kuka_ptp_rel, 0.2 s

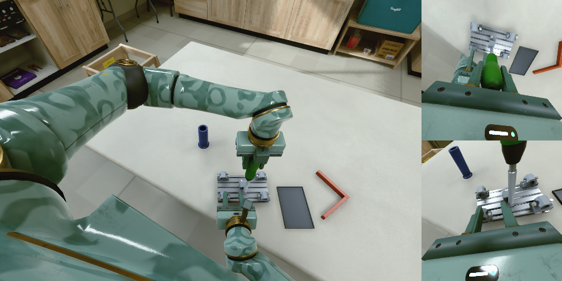R joints 21 4 -82 72 -36 -49 -81, 375 113 61, 77 45 -46, 50 -86 0, 39. L joints 71 26 -89 97 -143 102 71, 424 88 213, 0 0 -100, 50 -86 0, 36. Torso joints 448. Base. Camera 99 38 718, 53 31 -79, 50 -87 0

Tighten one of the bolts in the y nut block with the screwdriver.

L: PTP_REL {A1 -0.11, A2 -0.04, A3 -0.02, A4 -0.11, A5 -0.06, A6 -0.10, A7 0.00}
L: GRIP(26.0)
